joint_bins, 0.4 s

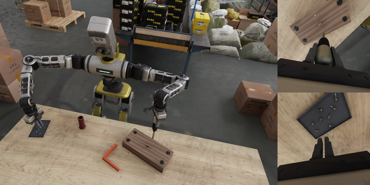R joints 100 67 -123 95 -79 63 121, 427 -356 71, 0 16 -99, -99 14 2, 7. L joints 105 84 -89 112 -83 104 -36, 353 401 255, 0 -1 -100, -90 -44 0, 36. Torso joints 385. Base. Camera 1074 384 1077, -75 -11 -65, -20 98 7

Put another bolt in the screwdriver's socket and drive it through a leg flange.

117 131 123 123 107 115 183 20 128 128 128 128 128 127 128 59 129 128 128 128
